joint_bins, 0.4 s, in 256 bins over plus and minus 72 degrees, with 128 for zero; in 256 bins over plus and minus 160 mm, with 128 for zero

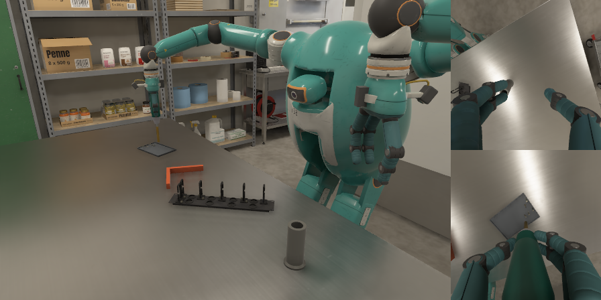R joints 81 96 -85 78 -74 74 -75, 439 -577 917, -1 -1 -100, -29 -96 1, 26, tips 0 -22 145, 12 21 146, -12 21 146. L joints 75 98 -52 104 -77 94 87, 415 429 1033, -1 0 -100, 50 86 0, 60, tips 0 39 146, 12 -37 147, -12 -38 147. Torso joints 464. Base. Camera 889 732 1259, -48 -80 -36, -85 52 -2

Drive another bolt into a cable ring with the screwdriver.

127 128 128 129 128 127 128 24 128 128 128 128 128 128 128 128 128 128 128 128 128 128 128 128 121 128 128 128 128 128 128 128 128 128 128 128 128 128
